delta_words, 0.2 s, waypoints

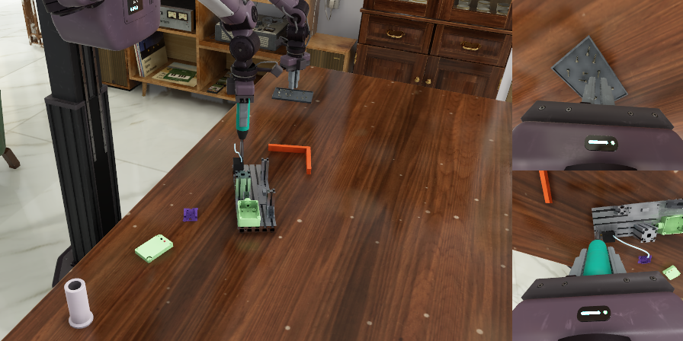R -7 689 1329, 0 100 -1, 8 -1 -100, 36. L 177 834 1898, 1 100 0, 78 -1 62, 9. Base. Camera 873, 2 54 84, 100 -4 0

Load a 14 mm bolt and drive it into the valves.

R right 1 down 2 tipaway 0 close 10 L right 0 open 1 B500500500
